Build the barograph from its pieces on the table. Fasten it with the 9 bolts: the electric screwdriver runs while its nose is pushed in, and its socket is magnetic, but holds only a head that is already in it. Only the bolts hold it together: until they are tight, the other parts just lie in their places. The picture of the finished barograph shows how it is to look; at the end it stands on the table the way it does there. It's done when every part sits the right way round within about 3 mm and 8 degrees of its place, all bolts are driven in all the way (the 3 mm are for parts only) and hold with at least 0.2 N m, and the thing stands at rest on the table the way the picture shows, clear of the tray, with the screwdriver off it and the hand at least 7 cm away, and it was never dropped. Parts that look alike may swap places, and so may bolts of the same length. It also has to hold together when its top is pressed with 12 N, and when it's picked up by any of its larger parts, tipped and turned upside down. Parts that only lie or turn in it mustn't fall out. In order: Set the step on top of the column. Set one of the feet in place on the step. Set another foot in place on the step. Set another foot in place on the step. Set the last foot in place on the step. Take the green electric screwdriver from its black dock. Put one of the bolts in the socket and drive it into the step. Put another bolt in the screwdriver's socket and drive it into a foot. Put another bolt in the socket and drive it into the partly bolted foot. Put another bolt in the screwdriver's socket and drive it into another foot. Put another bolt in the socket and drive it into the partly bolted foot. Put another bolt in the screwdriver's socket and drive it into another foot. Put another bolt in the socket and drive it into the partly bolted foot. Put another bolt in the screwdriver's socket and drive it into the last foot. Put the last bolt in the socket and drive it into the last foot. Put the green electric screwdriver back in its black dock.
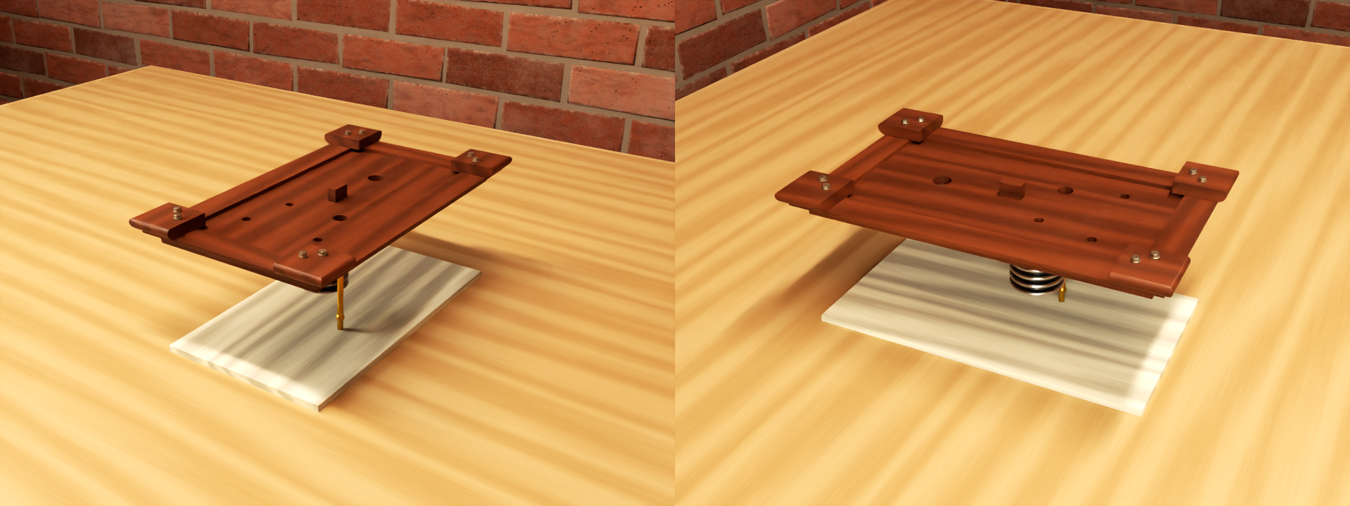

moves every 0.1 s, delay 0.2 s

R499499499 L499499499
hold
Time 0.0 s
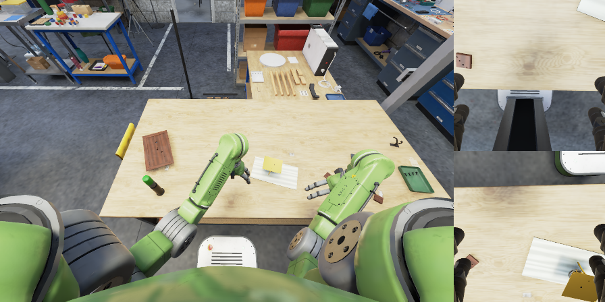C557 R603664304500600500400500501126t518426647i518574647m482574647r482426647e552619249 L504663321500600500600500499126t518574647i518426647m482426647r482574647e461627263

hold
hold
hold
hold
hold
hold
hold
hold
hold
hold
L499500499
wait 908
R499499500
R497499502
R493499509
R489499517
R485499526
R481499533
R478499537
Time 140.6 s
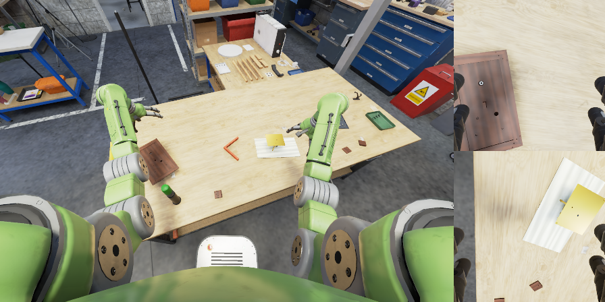C557 R588650364500599514452487587126t518426647i518574647m482574647r482426647e563612286 L394650397500592539585480548126t518574647i518426647m482426647r482574647e424606302

R501531499e500531501 L500530499e500530501
R500531498e500532501 L500530499e500531501
R500529498e500530501 L500528499e500530501
R500526498e500527502 L501526498e500527501
R500521499e500522502 L500521498e500521501
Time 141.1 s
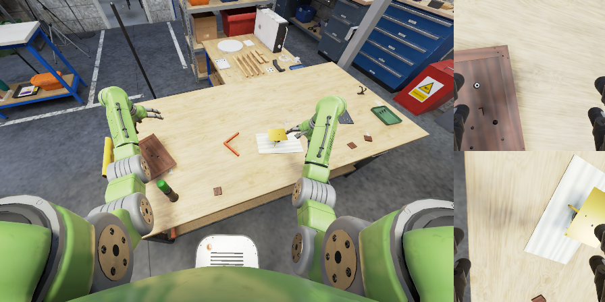C557 R587655363500599514452488587126t518426647i518574647m482574647r482426647e563618285 L394654396500592539585480548126t518574647i518426647m482426647r482574647e424611302

R500515499 L500515499e500515501
R501508499 L500507499
hold
hold
hold
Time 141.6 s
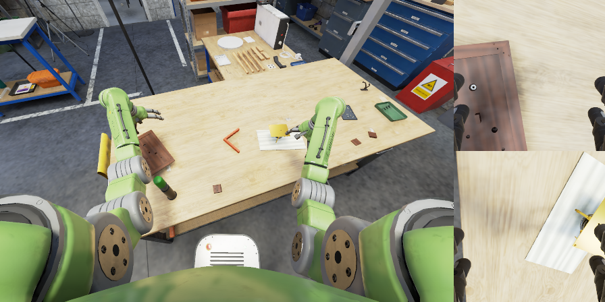C557 R588655363500599514452488587126t518426647i518574647m482574647r482426647e563618285 L394654396500592539585480548126t518574647i518426647m482426647r482574647e424612302

L501500499
hold
hold
hold
Lt500499500i500501500m500501500r500499500
L500499498
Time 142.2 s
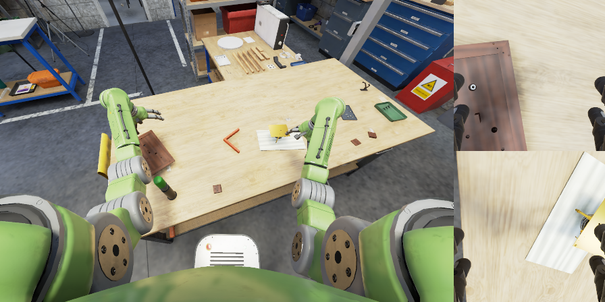C557 R588655363500599514452488587126t518426647i518574647m482574647r482426647e563618285 L394655396500592539585480548126t518574647i518426647m482426647r482574647e424612302

L500500497t500499500i500502500m500502500r500498500
L498503496499499501500t500497501i500503501m500503501r500497501
L497507494498498501500t500489503i500517504m500517504r500483504
L496511491498498501500t500478504i500532505m500532505r500468505
L494514488497497502500t500472504i500542503m500542503r500458503
L493515486496497503500t500475500i500538498m500538498r500462498
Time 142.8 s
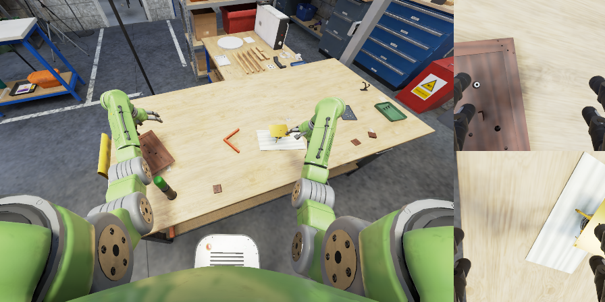C557 R588655363500599514452488587126t518426647i518574647m482574647r482426647e563618285 L392658394498593537584482550102t518561650i518443651m482443651r482557651e424613301

L493516486496497503500t500479497i500530494m500530494r500470494
L492517487496496503500t500481494i500522489m500522489r500478489
L493517487496496502500t500481492i500517489m500517489r500483489
L493517486497496502500t500483492i500511491m500511491r500489491
L492518486497496503500t500486491i500510487m500510487r500490487
